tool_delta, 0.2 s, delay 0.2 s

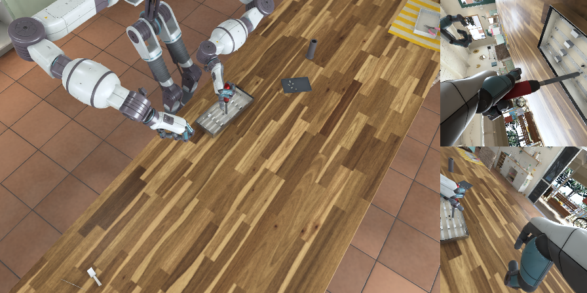R -169 1185 745, 0 100 0, 100 0 -8, 17, tips 25 32 133, 26 85 135, 9 55 93. L 92 1286 1044, 89 37 -27, 29 2 96, 0, tips 84 -118 98, 31 -41 84, 7 -41 72. Base. Camera 1469, 0 86 51, 100 0 0

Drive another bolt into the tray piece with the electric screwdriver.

R500500500t500500500i500500500m500499500 L504500501500501500500t499500501i500498495m500494498 B500500500
